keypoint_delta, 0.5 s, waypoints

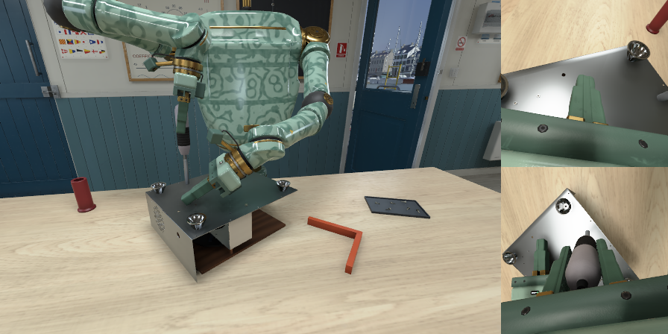R -173 109 578, -19 98 -12, -23 7 97, 31. L -140 244 461, -83 54 -14, -16 1 99, 0. Base. Camera 364, 0 35 94, 100 1 0

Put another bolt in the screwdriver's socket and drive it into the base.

R501499503497499505501499486 L500512501505506501505506501
